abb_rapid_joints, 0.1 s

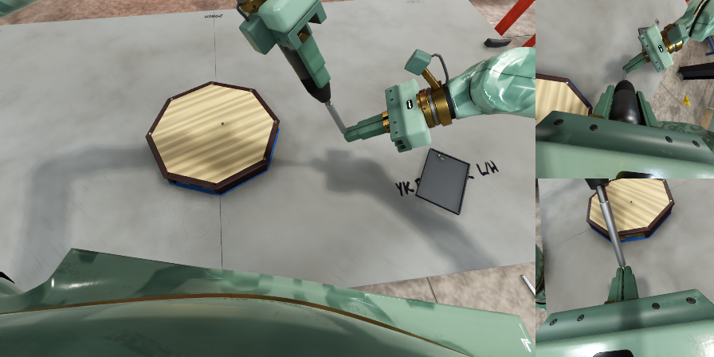R joints 105 57 -110 114 136 -44 134, 462 -120 125, 0 74 -67, 100 0 0, 1. L joints 105 30 -80 108 -99 78 7, 464 -18 254, 0 -57 -82, -75 -54 38, 36. Torso joints 236. Base. Camera 172 8 487, 43 6 -90, 14 -99 0
T_ROB_R: MoveAbsJ [105.1,57.4,-110.2,114.0,135.8,-43.8,134.1], vmax, fine, tool0;
T_ROB_R: g_MoveTo 0.9;
T_ROB_L: MoveAbsJ [105.3,30.2,-80.1,108.5,-98.7,77.6,7.4], vmax, fine, tool0;
T_ROB_L: g_MoveTo 36.5;
Set_torso [235.7];
Set_base [0.0,0.0,0.0];

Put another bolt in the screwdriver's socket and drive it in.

T_ROB_R: MoveAbsJ [105.2,57.5,-110.2,114.1,135.8,-43.8,134.2], vmax, fine, tool0;
T_ROB_R: g_MoveTo 14.9;
T_ROB_L: MoveAbsJ [105.3,30.2,-80.1,108.6,-98.8,77.5,7.6], vmax, fine, tool0;
T_ROB_L: g_MoveTo 14.5;
Set_base [-0.1,0.0,0.0];
